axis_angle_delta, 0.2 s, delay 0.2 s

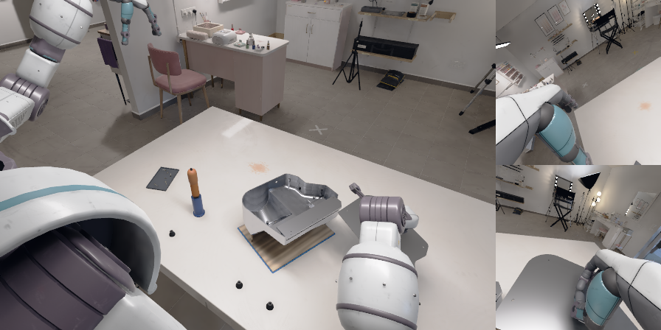R 680 -452 189, 19 14 -97, 80 -60 7, 0, tips 25 44 133, 28 67 135, 9 55 79. L 692 522 599, 0 0 -100, -100 0 0, 119, tips 21 14 152, 30 -130 154, 6 -130 154. Base. Camera 16 -441 884, 63 46 -63, 58 -81 -1

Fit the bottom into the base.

right position: -0.1 2.0 1.0; rotation: -0.08 -0.04 1.00 7.6; gripper: 0.0; thumb: 0.3 1.3 -0.6; index: 0.2 -1.3 -1.0; middle: 0.0 0.0 0.0
left position: 0.0 0.0 0.0
base: 0.0 0.0 0.0
